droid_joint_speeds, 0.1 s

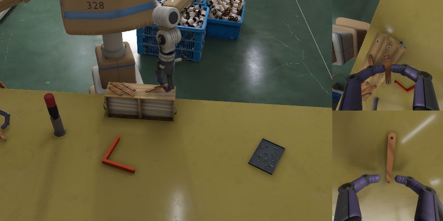R joints 72 71 -100 74 -44 9 -21, 401 -539 780, 28 14 -95, -43 90 1, 29, tips 0 -23 130, 0 23 131. L joints 103 9 -111 71 -71 19 -13, 463 135 919, 0 -7 -100, 97 23 -2, 8, tips 0 13 129, 0 -12 130. Torso joints 498. Base. Camera 1437 -134 1781, -69 20 -70, 27 96 1

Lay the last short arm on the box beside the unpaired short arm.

[0.16, 0.11, 0.05, 0.15, -0.18, -0.04, 0.01, 0.77, 0.000, 0.000, 0.000, 0.000, 0.000, 0.000, 0.28, -0.27, -0.55, -0.10, 0.23, 0.46, 0.18, 1.00, 0.000, 0.000, 0.000, 0.000, 0.000, 0.000, -0.055, 0.000, 0.000, 0.00]
